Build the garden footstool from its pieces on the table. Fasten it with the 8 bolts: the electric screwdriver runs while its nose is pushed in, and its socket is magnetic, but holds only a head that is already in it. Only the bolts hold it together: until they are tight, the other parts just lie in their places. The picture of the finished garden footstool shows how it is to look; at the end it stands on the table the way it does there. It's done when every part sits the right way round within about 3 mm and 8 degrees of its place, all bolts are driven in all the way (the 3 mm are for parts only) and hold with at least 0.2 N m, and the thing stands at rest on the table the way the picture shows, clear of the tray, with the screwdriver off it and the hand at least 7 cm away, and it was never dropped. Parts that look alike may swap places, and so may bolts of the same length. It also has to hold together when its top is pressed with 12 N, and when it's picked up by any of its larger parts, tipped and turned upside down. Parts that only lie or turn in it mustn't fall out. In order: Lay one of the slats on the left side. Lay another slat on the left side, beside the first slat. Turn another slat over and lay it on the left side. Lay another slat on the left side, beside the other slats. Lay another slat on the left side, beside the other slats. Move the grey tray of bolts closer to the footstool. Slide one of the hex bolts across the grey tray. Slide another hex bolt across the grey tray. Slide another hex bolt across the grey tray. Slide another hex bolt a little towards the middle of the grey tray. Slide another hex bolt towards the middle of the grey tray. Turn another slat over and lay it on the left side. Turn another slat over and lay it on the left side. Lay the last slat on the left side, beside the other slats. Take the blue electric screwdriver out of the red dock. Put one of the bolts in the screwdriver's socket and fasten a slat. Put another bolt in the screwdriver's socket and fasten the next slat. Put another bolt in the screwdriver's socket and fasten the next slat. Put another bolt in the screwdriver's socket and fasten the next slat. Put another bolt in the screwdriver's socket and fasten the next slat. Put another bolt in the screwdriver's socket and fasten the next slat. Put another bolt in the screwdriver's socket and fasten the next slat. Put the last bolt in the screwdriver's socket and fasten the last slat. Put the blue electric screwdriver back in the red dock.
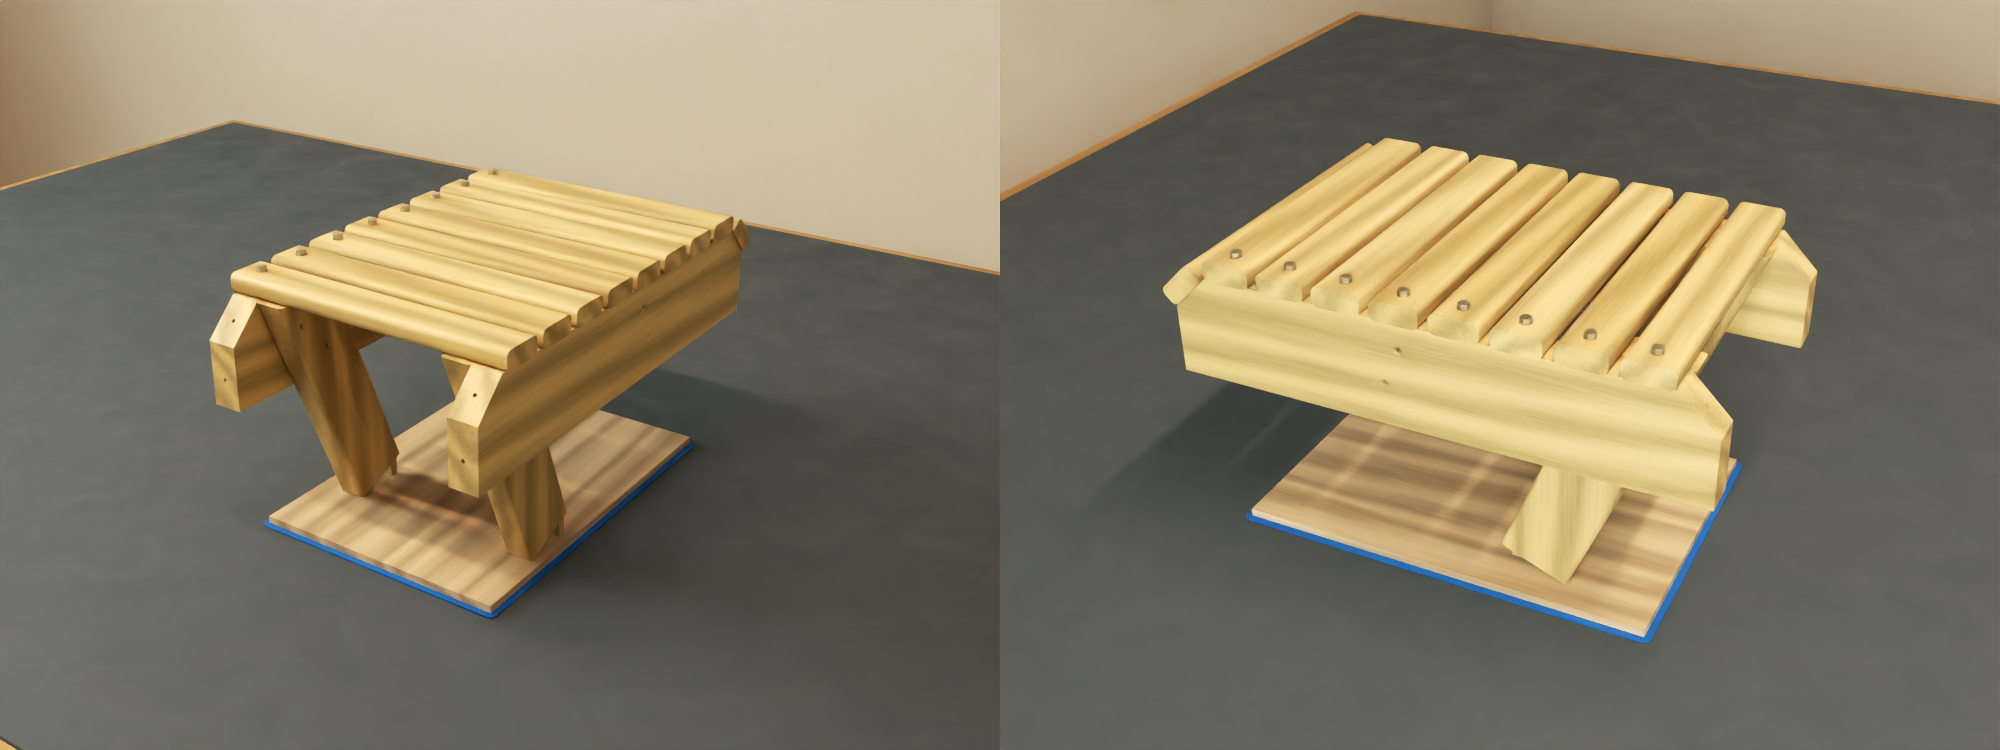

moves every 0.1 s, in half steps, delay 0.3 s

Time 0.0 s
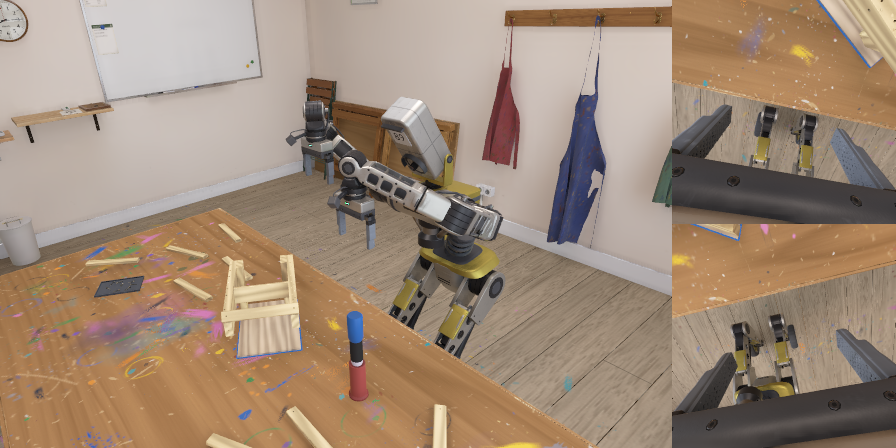C525 R478633621500600500439500579110e481612684 L504652545500600500439500579110e566629526

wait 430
R500496500 L500496500
R500488500e500488500 L500488500e500488500
R500474500e500474500 L500474500e500474500
R500462500e500460502 L500462500e500460498
R500452500e500450502 L500452500e500450498
R500442500e498440500 L500442500e500440498
R500436500e496434500 L500436500e500434498
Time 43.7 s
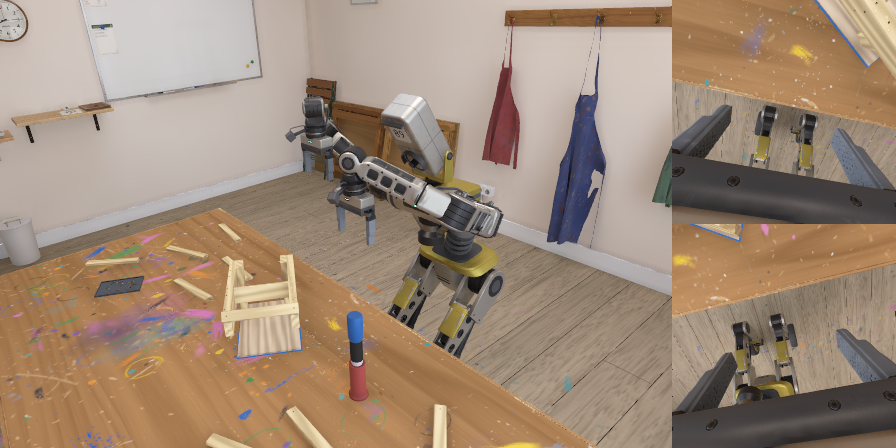C525 R478629621500600500439500579110e481609684 L504648545500600500439500579110e566626526

R500432500e494426502 L500432500e500430494
R500432500e490422505 L500430500e497428490
R502432500e484420507 L500432500e497426486
R500438500e476422508 L500438502e497430482
R500444500e470428508 L500446500e496436476
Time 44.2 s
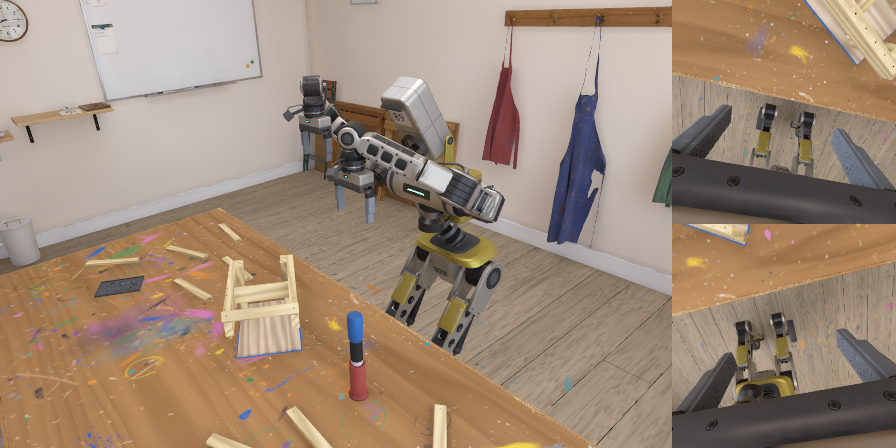C525 R478613621500600500439500579110e483595683 L504632545500600500439500579110e567611527

R500454500e465438509 L498456500e496444474
R500466500e463448509 L498468500e494454474
R500480500e465462509 L498482500e496470474
Re470476508 Le496484478
hold
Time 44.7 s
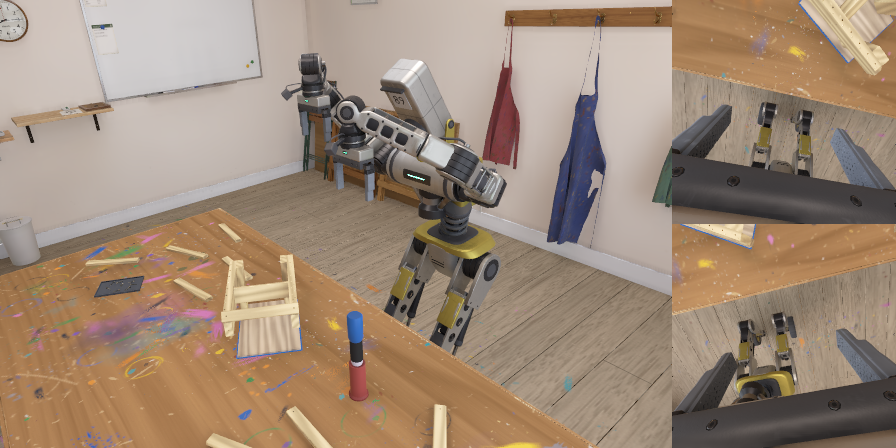C525 R478598621500600499439500579110e485580683 L504617545499600500439500579110e567596529

L500500500
hold
hold
hold
hold
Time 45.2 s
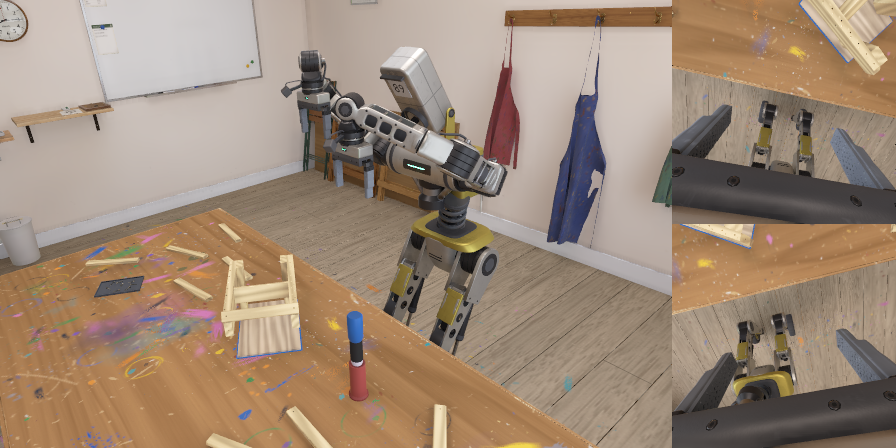C525 R478597621500600500439500579110e481576684 L504616545500600500439500579110e566592526

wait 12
B505500499
R498500502 B515500497
R496502502 L494502500 B529500495
R494502502500502500500 L490502501500502500500 B542500493
R496502502 L490502503 B552500491
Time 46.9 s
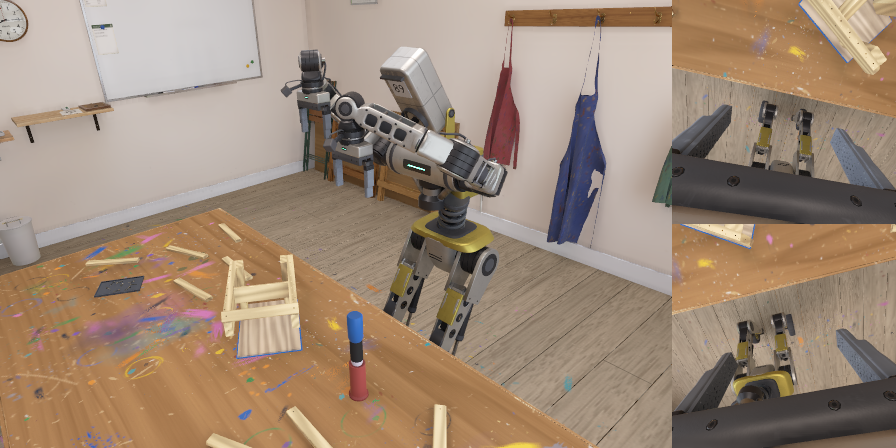C525 R478596620500600500439500579110e481576684 L504616545500600500439500579110e566592526

R496500504500502500500e507496508 L492502503500502500500 B559499490
R498500504 L494500504 B563499489
R498500504500502498500 B563499489
L498500502 B560500489
B554500490
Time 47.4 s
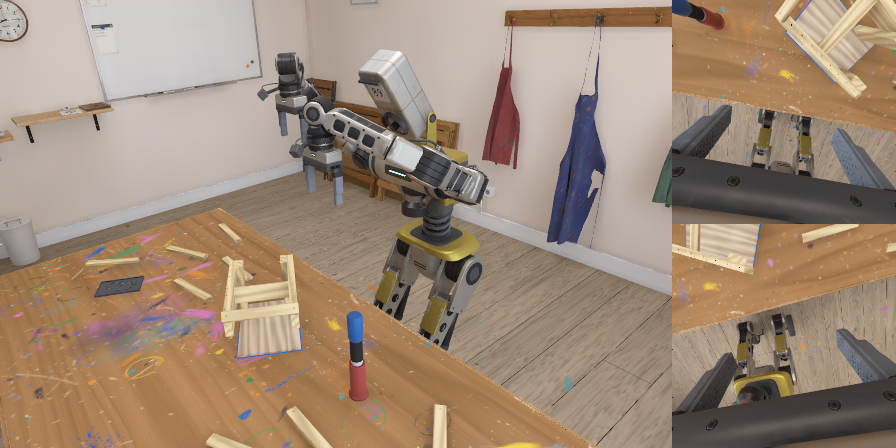C525 R459597611499600500442500582110e465576674 L482616534499600500442500582110e544592513

R502498500 L502500500 B546499492
R502498498 L504500498 B534499494
R502500498500498502500 L506498498 B521500496
R506498496 L510496497500498500500
R506498494500498500500 L512496495
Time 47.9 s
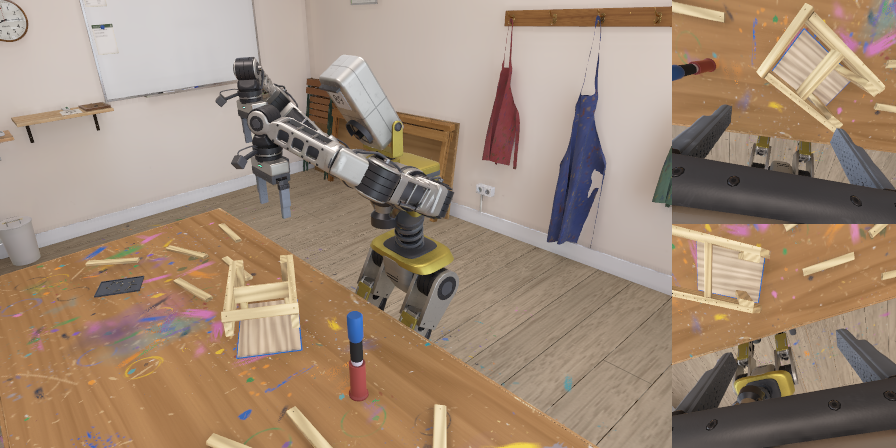C525 R433597597500600500446500584110e442576661 L453616520500600500445500584110e514592497

R504498496500498500500
R500500498500498500500 L502500498
L500502498
hold
hold
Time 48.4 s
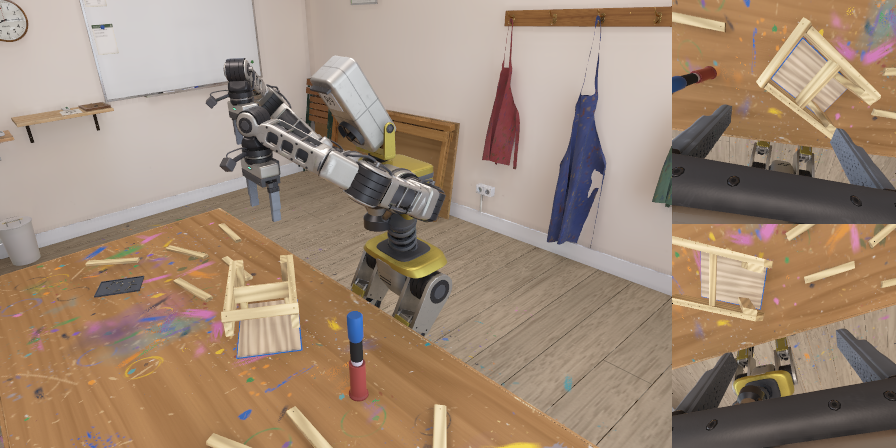C525 R430596594500600500445500584110e438575657 L450616516500600500445500584110e510592493

hold
hold
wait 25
L502496500
L504484498500498500500e508482505
L511472489500488500500e521464509
